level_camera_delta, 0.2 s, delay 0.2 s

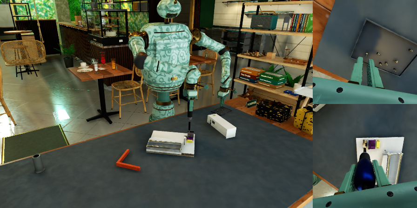R 198 529 1195, 0 100 -1, 3 -1 -100, 35. L 530 708 1656, -3 100 2, -64 0 -77, 12. Base. Camera 1505, 0 39 92, 100 0 0

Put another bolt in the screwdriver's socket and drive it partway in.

R499506500500500500490 L502505496499498498500 B500500500
